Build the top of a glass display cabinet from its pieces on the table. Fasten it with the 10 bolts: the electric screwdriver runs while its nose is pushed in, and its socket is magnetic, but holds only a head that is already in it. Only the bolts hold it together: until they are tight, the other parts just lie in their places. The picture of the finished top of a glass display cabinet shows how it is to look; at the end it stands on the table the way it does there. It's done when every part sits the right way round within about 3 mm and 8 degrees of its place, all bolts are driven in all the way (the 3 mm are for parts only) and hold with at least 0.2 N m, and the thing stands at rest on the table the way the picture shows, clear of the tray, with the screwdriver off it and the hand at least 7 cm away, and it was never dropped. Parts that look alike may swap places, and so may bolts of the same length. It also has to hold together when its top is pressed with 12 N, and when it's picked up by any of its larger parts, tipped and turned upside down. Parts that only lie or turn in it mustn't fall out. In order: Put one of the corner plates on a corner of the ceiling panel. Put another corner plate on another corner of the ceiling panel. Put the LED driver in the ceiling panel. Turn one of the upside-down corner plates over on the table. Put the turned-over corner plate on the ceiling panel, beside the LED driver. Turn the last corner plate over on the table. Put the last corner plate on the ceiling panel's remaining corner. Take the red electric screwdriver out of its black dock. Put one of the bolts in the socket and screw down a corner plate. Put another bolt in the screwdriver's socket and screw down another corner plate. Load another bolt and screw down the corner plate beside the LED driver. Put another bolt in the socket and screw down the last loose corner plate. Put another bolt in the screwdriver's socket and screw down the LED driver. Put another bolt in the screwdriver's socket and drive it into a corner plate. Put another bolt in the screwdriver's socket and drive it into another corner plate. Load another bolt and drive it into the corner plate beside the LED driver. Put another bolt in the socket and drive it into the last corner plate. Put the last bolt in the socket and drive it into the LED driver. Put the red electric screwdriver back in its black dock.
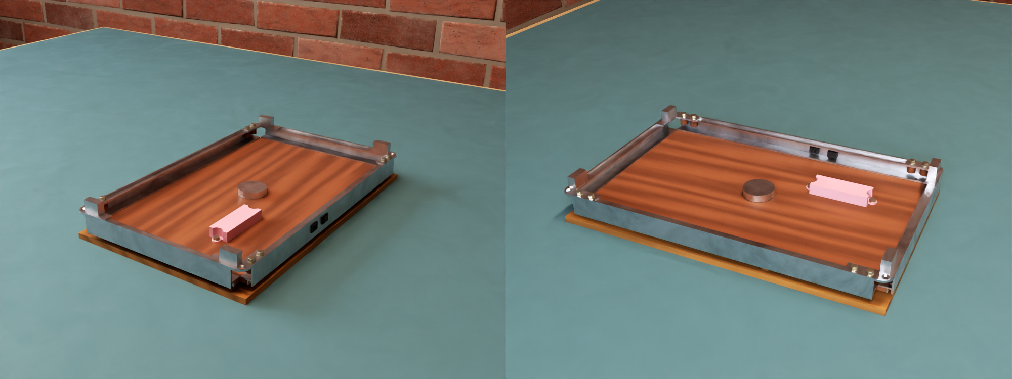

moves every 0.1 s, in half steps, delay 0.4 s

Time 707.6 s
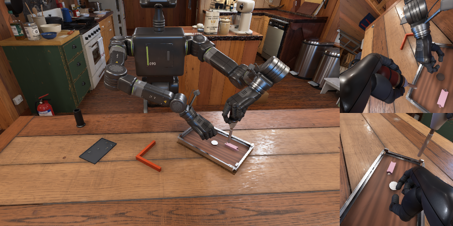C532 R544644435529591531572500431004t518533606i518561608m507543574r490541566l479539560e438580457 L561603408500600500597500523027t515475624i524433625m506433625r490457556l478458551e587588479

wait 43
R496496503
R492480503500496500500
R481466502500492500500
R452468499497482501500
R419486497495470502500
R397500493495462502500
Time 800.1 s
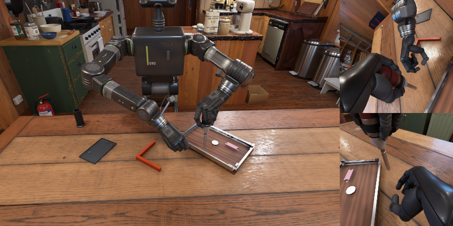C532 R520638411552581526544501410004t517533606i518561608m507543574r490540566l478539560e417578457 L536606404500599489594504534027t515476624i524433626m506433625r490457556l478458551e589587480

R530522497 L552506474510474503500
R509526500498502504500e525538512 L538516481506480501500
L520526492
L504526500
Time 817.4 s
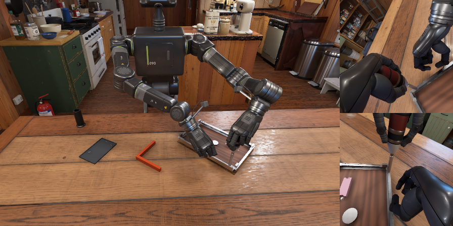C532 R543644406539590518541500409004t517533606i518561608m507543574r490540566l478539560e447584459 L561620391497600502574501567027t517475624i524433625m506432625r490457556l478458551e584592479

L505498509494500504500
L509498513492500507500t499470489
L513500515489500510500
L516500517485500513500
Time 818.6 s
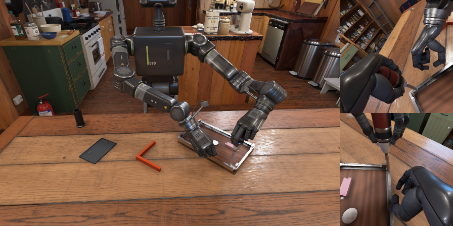C532 R543644406539590518541500409004t517533606i518561608m507543574r490540566l478539560e447584459 L566621397480597487573523565028t515475624i523433625m507431626r490457556l478458551e592600489

L505484507
L501470503
L498456504i498516495
L496446503t500470489
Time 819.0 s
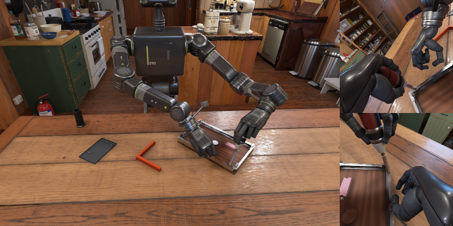C532 R543644406539590518541500409004t517533606i518561608m507543574r490540566l478539560e447584459 L569621399472594479570535562028t515475624i523433625m507431626r490457556l478458551e595605496

L498442504498500499500t503470489
L499450502t505470489m499515494
L499470502
hold
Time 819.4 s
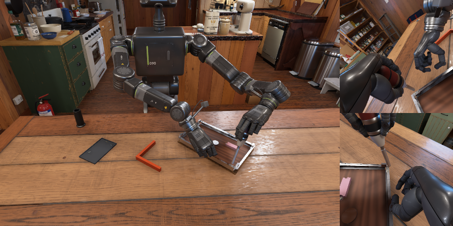C532 R543644406539590518541500409004t517533606i518561608m507543574r490540566l478539560e447583459 L569616400471593478570537562028t511475624i523434625m507431626r490457556l478458551e596604496

hold
Lt505469489
hold
hold
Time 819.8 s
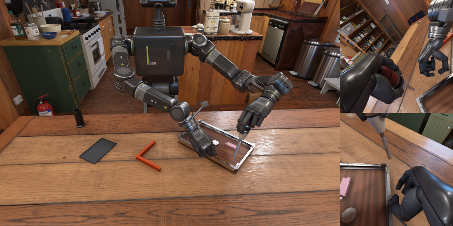C532 R543644406539590518541500409004t517533606i518561608m507543574r490540566l478539560e447583459 L570609399471593477570537561028t512476624i524434625m507431625r490457556l478459551e596601495

hold
hold
hold
Lt505469489
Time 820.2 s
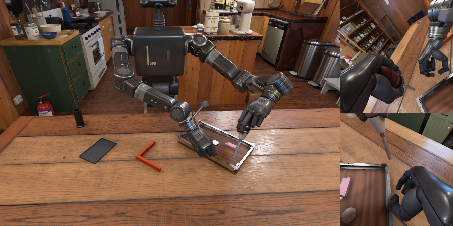C532 R543644406539590518541500409004t517533606i518561608m507543574r490540566l478539560e447583459 L570609399471593477570537561028t513476624i524434625m507431625r490457556l478459551e596601495

hold
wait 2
Lm499514495
hold
hold
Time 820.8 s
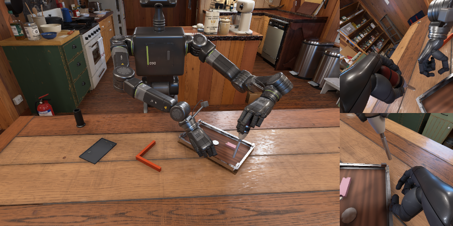C532 R543644406539590518541500409004t517533606i518561608m507543574r490540566l478539560e447583459 L570609399471593477570537561028t515476624i524434625m507432625r490457556l478459551e596601495

hold
hold
hold
hold
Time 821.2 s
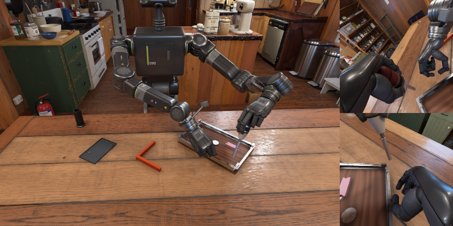C532 R543644406539590518541500409004t517533606i518561608m507543574r490540566l478539560e447583459 L570609399471593477570537561028t515476624i524434625m507432625r490457556l478459551e596601495

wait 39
Li498515495
hold
hold
hold
R493482505500498500500
R486466507500494500500e480500495
R455468510497484501500
R423488516496472503500
R397498520496466505500
R393502524496464503500
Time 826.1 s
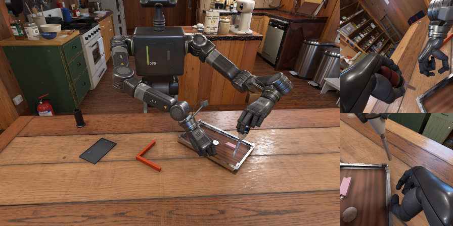C532 R542643406539590518542500409004t517533606i518561608m507543574r490540566l478539560e446583459 L570609399471593477570537561028t515476624i524434625m507432625r490457556l478459551e596601495

R391502523496464503500
R392502521498464504500
R393502520497462505500e423510516
R395504521497462505500
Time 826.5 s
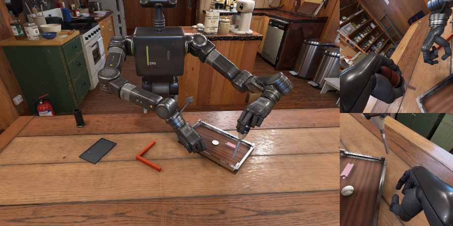C532 R527640409533592522557499418004t517533606i518561608m507543574r490540566l478539560e432584457 L569609399471593477570537561028t515476624i524434625m507432625r490457556l478459551e596601495

R392504521496462505500
R391504523496464503500
R391502523496464503500
R393504524496464503500e445504522
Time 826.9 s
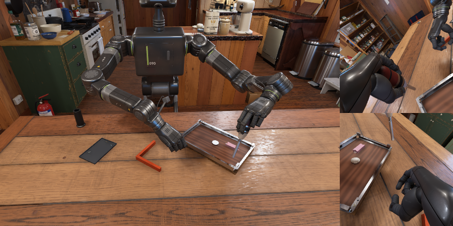C532 R506641413524593527576499434004t517533606i518561608m507543574r490540566l478539560e413587459 L570609399471593477570537561028t515476624i524434625m507432625r490457556l478459551e596601495

R394506522496462503500
R394506522497464501500
R394506522496464500500
R392504521495464502500e458496522
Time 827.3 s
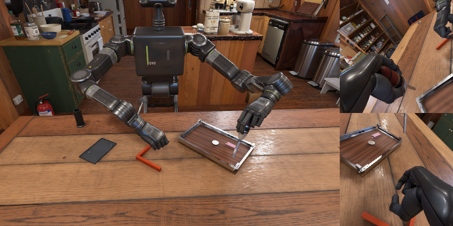C532 R482643417514595528591500457004t517533606i518561608m507543574r490540566l478539560e397589465 L569609399471593477570537561028t515476624i524434625m507432625r490457556l478459551e596601495

R394504522495464502500
R395502521495464502500
R397502521496464500500
R397504520496466500500e474490517
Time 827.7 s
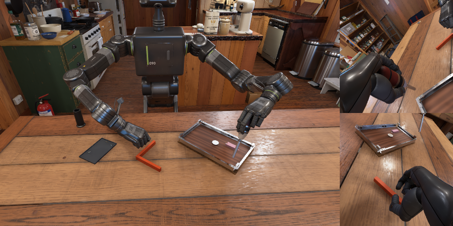C532 R464644421507596528598499478004t517533606i518561608m507543574r490540566l478539560e389590469 L569609399471593477570537561028t515476624i524434625m507432625r490457556l478459551e596601495

R407506518497470501500
R425508517496474503500
R452518512496482503500
R477526507499492502500
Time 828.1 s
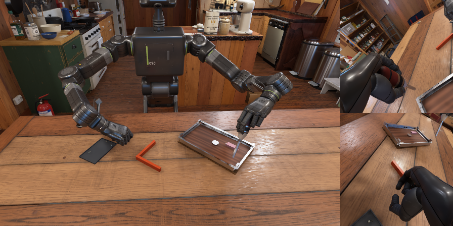C532 R442645424500597525600499503004t517533606i518561608m507543574r490540566l478539560e381589474 L569609399471593477570537561028t515476624i524434625m507432625r490457556l478459551e596601495

R494524504
hold
hold
hold
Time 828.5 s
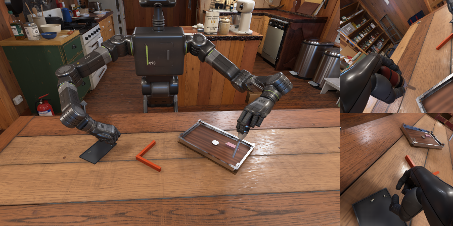C532 R429648427496597522598500518004t517533606i518561608m507543574r490540566l478539560e377588477 L569609399471593477570537561028t515476624i524434625m507432625r490457556l478459551e596601495

hold
hold
hold
hold
hold
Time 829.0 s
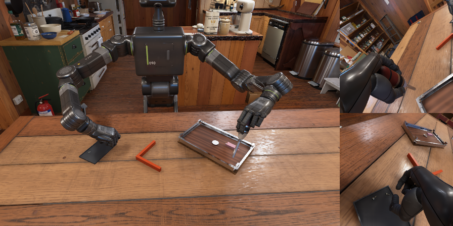C532 R429650427495597523598501518004t517533606i518561608m507543574r490540566l478539560e378589477 L569609399471593477570537561028t515476624i524434625m507432625r490457556l478459551e596601495

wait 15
R498500504
R496510513500498500500
R495524524500496500500
R495532524
R497534516500498500500
R497522505
hold
hold
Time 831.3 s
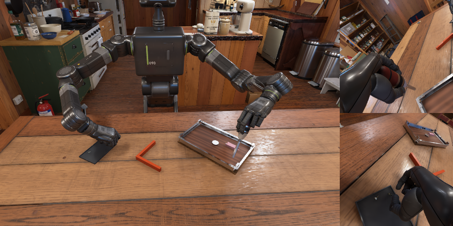C532 R429653429495597523598501519004t517533606i518561608m507543574r490540566l478539560e377590478 L569609399471593477570537561028t515476624i524434625m507432625r490457556l478459551e596601495

hold
hold
R499498502
R500502504
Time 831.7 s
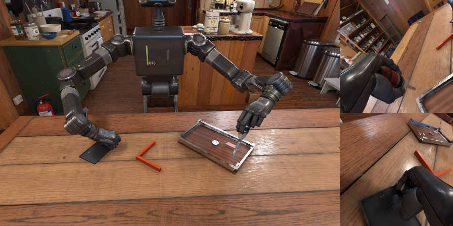C532 R428658430495597523598501520004t517533606i518561608m507543574r490540566l478539560e377593479 L569609399471593477570537561028t515476624i524434625m507432625r490457556l478459551e596601495

R502504505
R502506505
R500506504
R499498502
Ri500501502
hold
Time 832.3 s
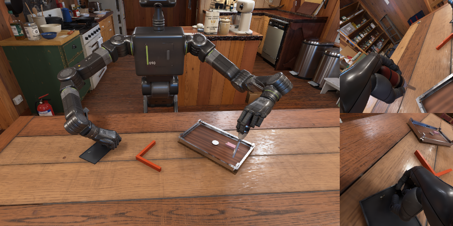C532 R428658431495597523598501520004t517533606i518561607m507543574r490540566l478539560e377593479 L569609399471593477570537561028t515476624i524434625m507432625r490457556l478459551e596601495

hold
hold
Ri499501501
hold
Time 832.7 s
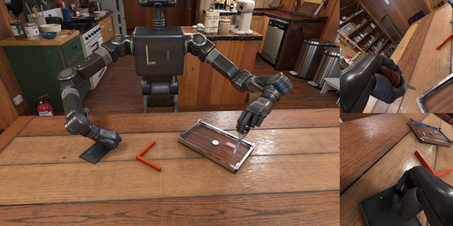C532 R429658431495597523598501520004t517533606i518561607m507543574r490540566l478539560e377593479 L569609399471593477570537561028t515476624i524434625m507432625r490457556l478459551e596601495

R498500504
R497500505
R497502505
R497506505
R498510504i499502500
R499498502500500500500
R496496503
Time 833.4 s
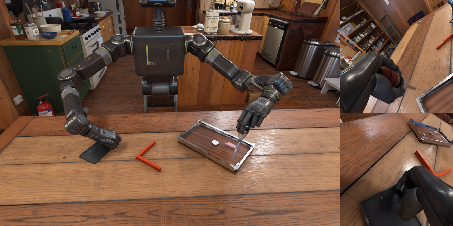C532 R428658431495597523598501520004t517533606i518561608m507543574r490540566l478539560e377593480 L569609399471593477570537561028t515476624i524434625m507432625r490457556l478459551e596601495

Ri499502502
Ri500500501
Ri500499500
hold
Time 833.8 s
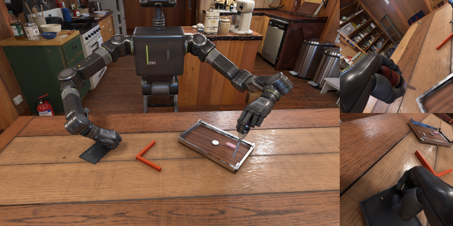C532 R429658431495597523598500520004t517533606i518562607m507543574r490540566l478539560e377593480 L569609400471593477570537562028t515476624i524434625m507432625r490457556l478459551e596601495

Ri500499500
R498498504500494500500i500499500
R496498503498478499500
R496498500498464499500
R496498498500460500500
R496496498500460500500
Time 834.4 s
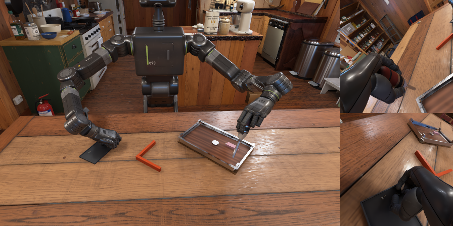C532 R428658431495597523598500520005t517533606i518562608m507543574r490540566l478539560e377593480 L569609399471593477570537561028t515476624i524434625m507432625r490457556l478459551e596601495

R496498498500460500500
R496498498500460500500
R496498498500460500500
R496498498500460500500
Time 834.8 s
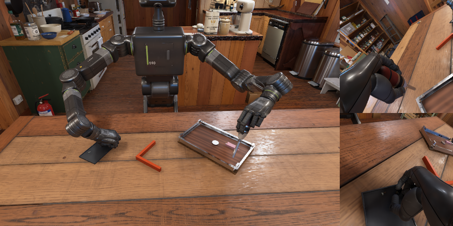C532 R427658431490597521591500542004t517533606i518561608m507543574r490540566l478539560e381593476 L569609399471593477570537562028t515476624i524434625m507432625r490457556l478459551e596601495

R497498496499460502500
R497498496499460502500e534488476
R497496496500460500500
R498498499500460500500
